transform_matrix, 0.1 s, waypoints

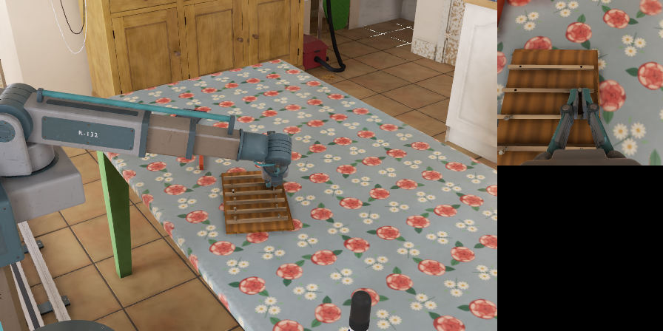R 672 -171 28, 28 56 -78, 91 -41 3, 6. Base. Camera -124 -1386 914, 44 75 -50, 86 -52 -2
matrix: 0.304 0.912 0.276 0.672 0.724 -0.409 0.555 -0.171 0.619 0.031 -0.785 0.028; gripper: 0.006
base: 0.000 0.000 0.000

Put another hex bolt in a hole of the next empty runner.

matrix: 0.304 0.912 0.276 0.672 0.730 -0.409 0.548 -0.171 0.613 0.035 -0.790 0.029; gripper: 0.011
